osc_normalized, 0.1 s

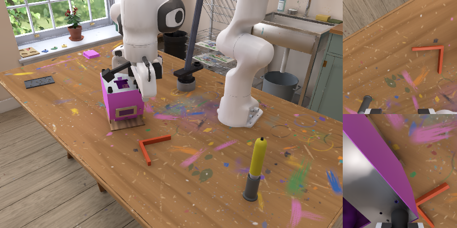R 400 115 212, 0 0 -100, -50 87 0, 15. L 578 378 332, 0 0 -100, -46 -89 0, 36. Camera 1031 974 735, -58 -61 -54, -73 69 0

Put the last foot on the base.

[0.000, 0.000, 0.000, 0.000, 0.000, 0.000, 0.25, 0.000, 0.000, 0.000, 0.000, 0.000, 0.000, 0.11]
